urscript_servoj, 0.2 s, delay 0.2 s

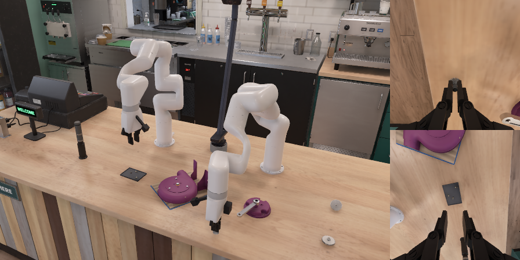R joints 28 -14 -17 130 -4 63 -62, 454 -263 234, 0 0 -100, 96 -26 0, 28. L joints 29 38 -24 97 19 49 -93, 646 243 55, 1 0 -100, -100 0 -1, 8. Camera 1584 590 962, -81 -38 -44, -43 90 0
servoj([0.4834, -0.2476, -0.2932, 2.2719, -0.0757, 1.1080, -1.0739]) # right
rq_move(175) # right
servoj([0.4980, 0.6574, -0.4148, 1.7003, 0.3338, 0.8480, -1.6282]) # left
rq_move(233) # left

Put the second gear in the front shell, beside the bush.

servoj([0.6299, 0.5281, -0.4604, 1.8128, 0.2986, 0.8655, -1.3701]) # left
rq_move(255) # left
